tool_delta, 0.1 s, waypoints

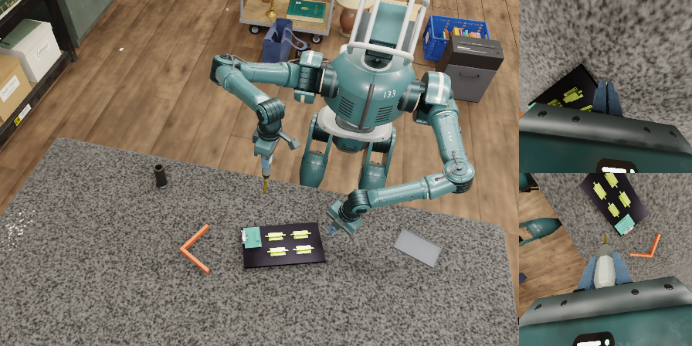R 56 1010 841, 1 100 1, -38 1 -93, 27. L 297 1303 779, -23 97 9, 72 23 -66, 2. Base. Camera 1359, 3 79 62, 100 -3 0

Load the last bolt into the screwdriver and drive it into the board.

R500500499499500501473 L502504495513496478501 B500500500
